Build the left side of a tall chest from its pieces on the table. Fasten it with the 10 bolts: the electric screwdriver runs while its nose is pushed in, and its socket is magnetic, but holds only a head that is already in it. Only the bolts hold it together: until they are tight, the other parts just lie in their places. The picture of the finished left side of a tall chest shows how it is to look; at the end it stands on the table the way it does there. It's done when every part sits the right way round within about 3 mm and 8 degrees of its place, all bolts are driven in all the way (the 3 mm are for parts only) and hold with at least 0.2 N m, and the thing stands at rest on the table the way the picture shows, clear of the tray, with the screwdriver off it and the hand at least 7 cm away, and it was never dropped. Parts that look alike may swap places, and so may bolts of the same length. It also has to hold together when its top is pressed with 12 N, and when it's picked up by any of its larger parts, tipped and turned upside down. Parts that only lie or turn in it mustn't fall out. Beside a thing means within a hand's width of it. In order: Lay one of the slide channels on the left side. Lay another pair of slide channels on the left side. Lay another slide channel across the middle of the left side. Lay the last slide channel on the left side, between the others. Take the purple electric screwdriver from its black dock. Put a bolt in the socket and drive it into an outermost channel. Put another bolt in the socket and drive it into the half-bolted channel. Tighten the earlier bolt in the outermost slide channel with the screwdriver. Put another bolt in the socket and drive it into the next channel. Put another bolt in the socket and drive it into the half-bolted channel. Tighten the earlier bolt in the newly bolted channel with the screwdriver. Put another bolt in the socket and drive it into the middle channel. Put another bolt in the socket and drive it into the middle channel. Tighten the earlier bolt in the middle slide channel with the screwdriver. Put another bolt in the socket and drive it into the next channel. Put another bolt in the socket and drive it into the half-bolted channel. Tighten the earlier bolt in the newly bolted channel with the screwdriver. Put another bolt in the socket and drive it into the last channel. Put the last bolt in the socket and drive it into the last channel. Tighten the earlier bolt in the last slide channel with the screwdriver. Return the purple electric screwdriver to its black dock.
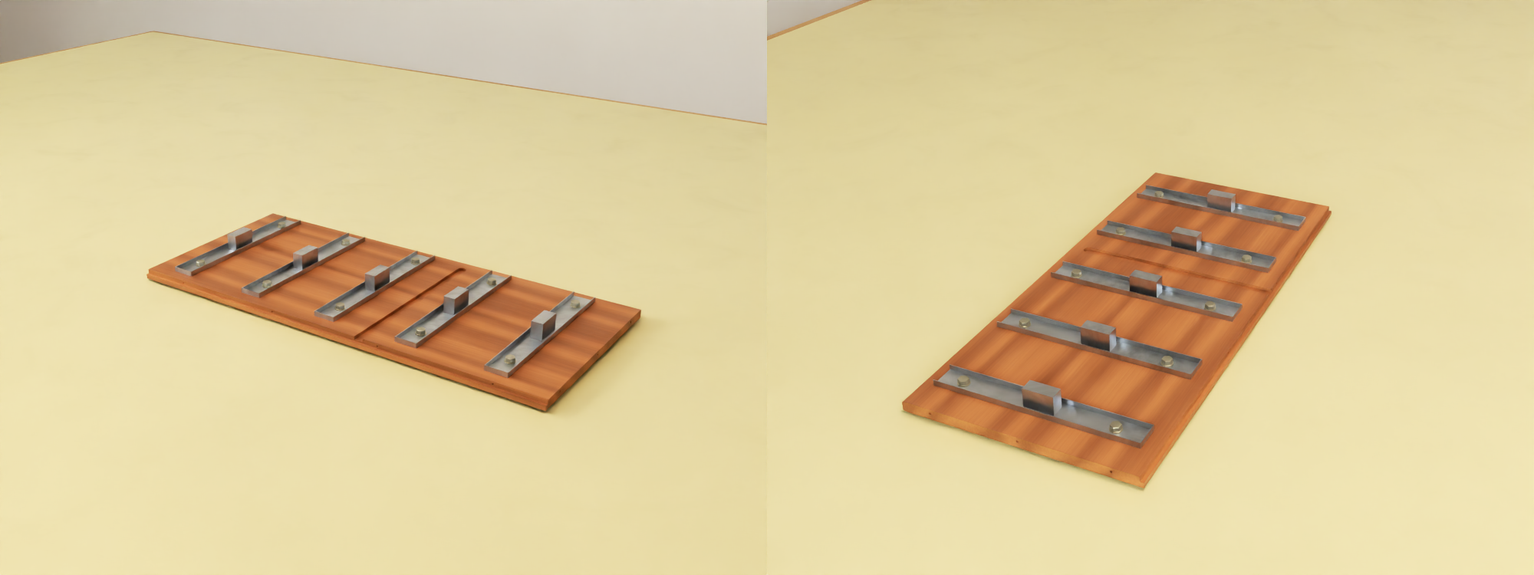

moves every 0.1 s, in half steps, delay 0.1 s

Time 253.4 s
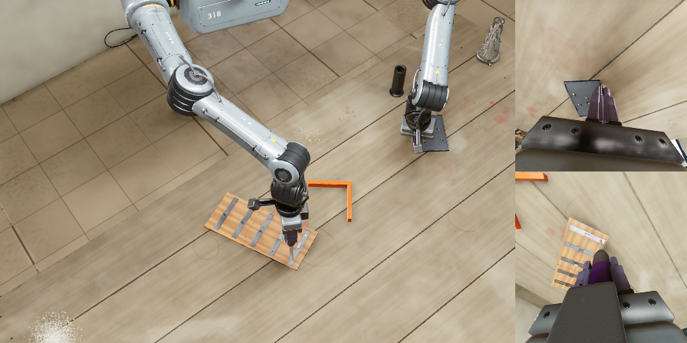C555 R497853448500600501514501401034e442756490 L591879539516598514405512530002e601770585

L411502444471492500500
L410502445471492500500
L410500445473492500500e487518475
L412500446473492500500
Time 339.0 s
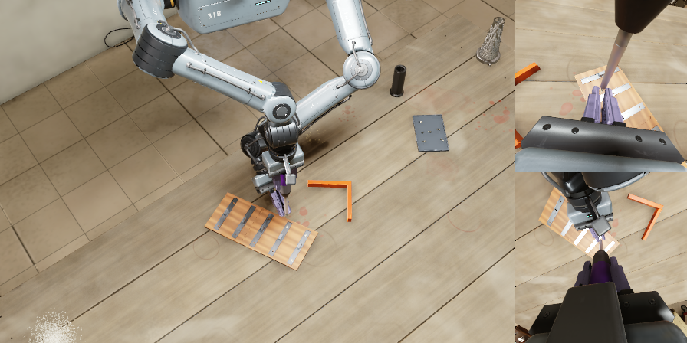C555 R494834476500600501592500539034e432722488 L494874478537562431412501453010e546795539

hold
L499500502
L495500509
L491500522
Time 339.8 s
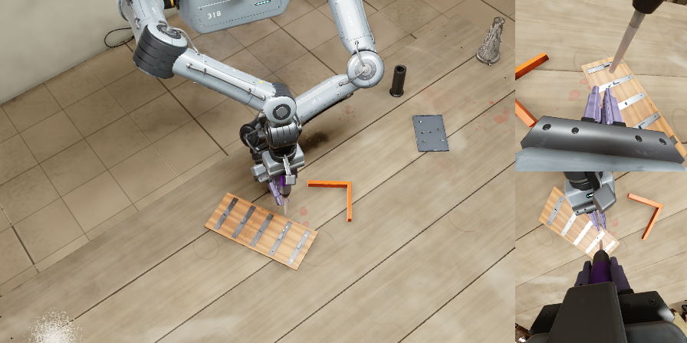C555 R494834475500600500594500533034e431723487 L495874491533567434412495452010e553798545

R493506481500546500500 L569506556511494526500
R489510476500566500500 L575508556513492527500
R484514470500580500500 L574506558513492527500
R481514465499588502500 L575504563515492527500
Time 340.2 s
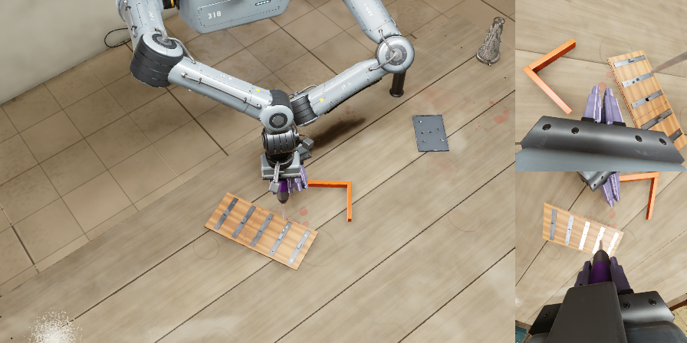C555 R491837469500600500598500480034e428729485 L512875505521579442418483446010e574791555

R482512463500592500500e484530491 L576504561515492526500
R481514465500592500500 L574506560515492526500
R481514465500592500500 L574506560515490526500
R483514466500590500500 L577506563518490524500
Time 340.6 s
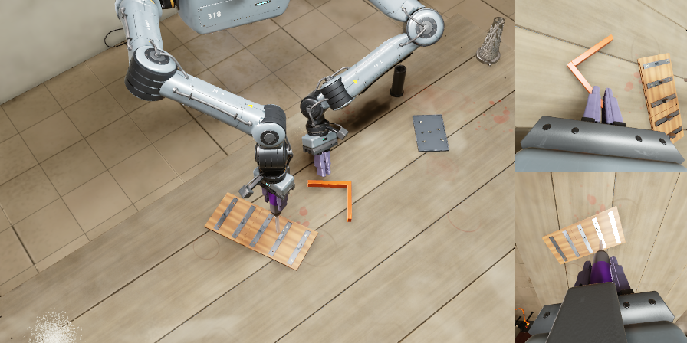C555 R487840462500600500567500426034e423737483 L527876516510587452425475439010e592780571

R486514471500578500500 L578504561518490524500
R487516475500566500500e492522498 L576504561518490524500
R491526483500548500500 L573504562518490522500
R493534488500532500500 L573504562518490522500
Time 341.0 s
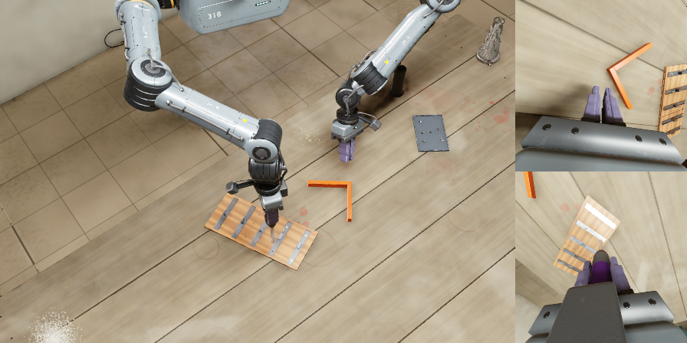C555 R484844456500600500522500402034e422743482 L544877530497594465435471429010e602770590

R497532495500516500500 L576502561520488523500e518450566
R501524498500506500500 L576502561521488521500
R501512498 L576502561521490519500
L573502562523490520500
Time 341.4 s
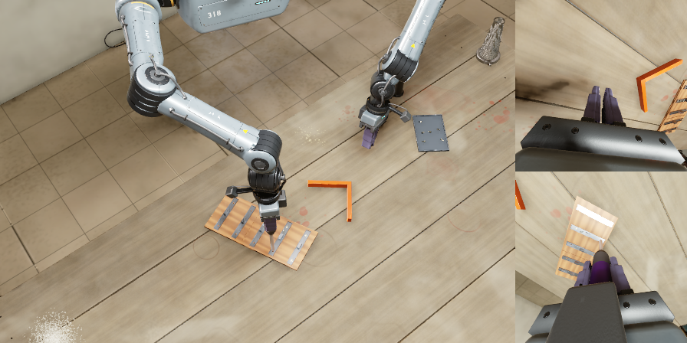C555 R483850456500600501514501401034e423747482 L563878546482597482447475419010e606760604

L573500562523488520500
L576500561523488520500
L574502560524488518500
L574502560524490516500
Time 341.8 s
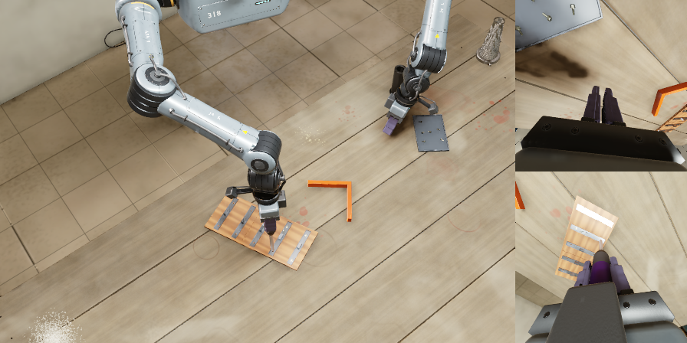C555 R483850456500600501514500401034e423747482 L578878558471595495457482411010e606756611

L574502560524490516500
L572502558524490516500
L565504553521490513500
L556510544518492510500
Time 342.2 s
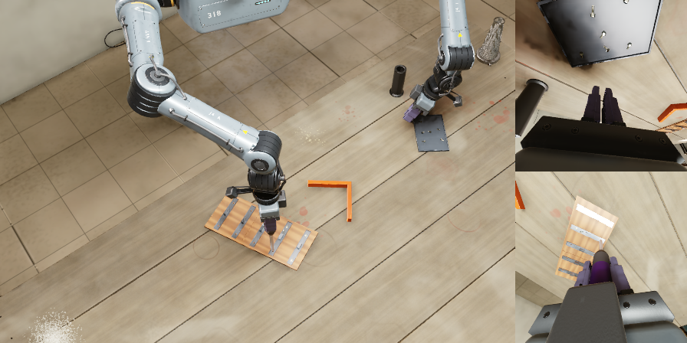C555 R483850455500600500514500401034e423747482 L594878571460591509466494406010e606757610

L538526533515496507500
L522538517510498503500
L508536507e497520468
L501526502
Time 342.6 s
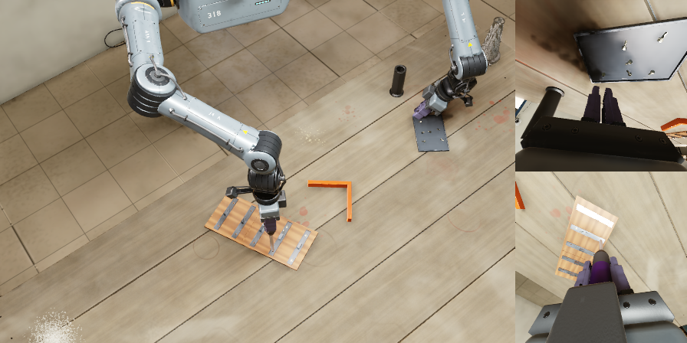C555 R483850456500600501514500401034e423747482 L600886575456589515469500405010e605762602

L501512498
hold
hold
L500500500
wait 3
